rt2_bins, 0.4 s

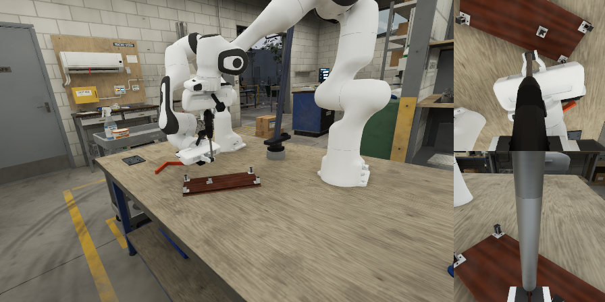R 414 -36 862, -8 96 -27, 100 8 0, 2. L 413 -24 1048, -5 -24 -97, 98 -19 0, 28. Camera 923 667 1168, -62 -72 -30, -74 67 -7

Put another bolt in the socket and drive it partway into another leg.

0 128 128 128 128 128 129 211 128 128 128 128 128 128 255
